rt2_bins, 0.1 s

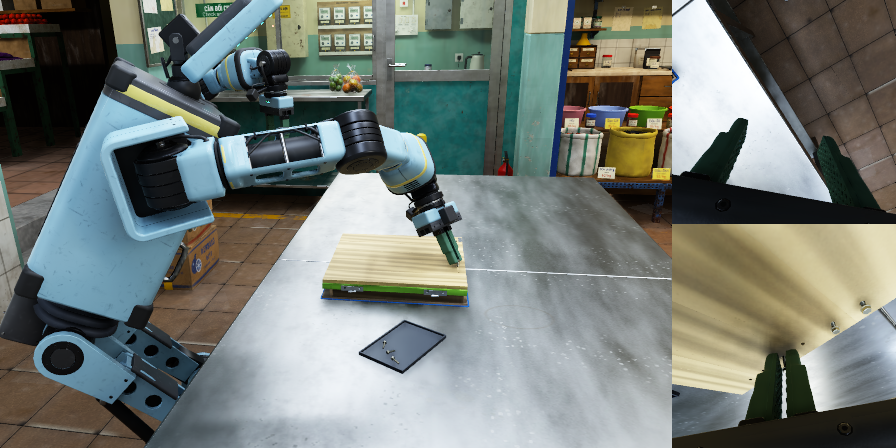R 666 -218 61, 21 -48 -85, 91 40 0, 6. L 399 302 267, 0 0 -100, -28 96 0, 66. Base. Camera 37 -1216 563, 31 89 -34, 94 -34 -3

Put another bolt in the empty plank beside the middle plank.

0 128 128 128 128 128 128 255 128 128 128 128 128 128 101 128 128 128
